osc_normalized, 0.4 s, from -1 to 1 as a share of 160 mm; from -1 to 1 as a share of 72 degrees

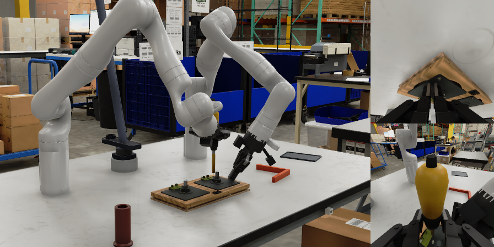R 392 59 939, -46 78 -42, 86 50 -1, 30. L 441 110 813, -35 -36 -87, 70 -71 1, 4. Camera 1469 -1156 1275, -69 70 -18, 71 71 1

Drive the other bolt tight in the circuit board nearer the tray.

[0.054, -0.068, -0.061, 0.070, 0.055, -0.001, 1.00, 0.000, 0.000, 0.000, 0.000, 0.000, 0.000, 0.87]
